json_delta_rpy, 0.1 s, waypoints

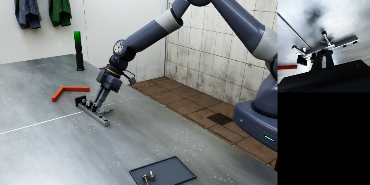R 625 -316 803, 54 7 -84, -14 99 -1, 14. Base. Camera 814 557 1218, -35 -85 -39, -92 38 0

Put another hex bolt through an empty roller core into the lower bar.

{"arm": {"position": {"x": 0.1, "y": 0.8, "z": -0.8}, "rotation": {"roll": 0.0, "pitch": 0.1, "yaw": 0.0}, "grip": 0.18}, "base": {"forward": -0.3, "left": 0.6, "turn_left": 0.0}}
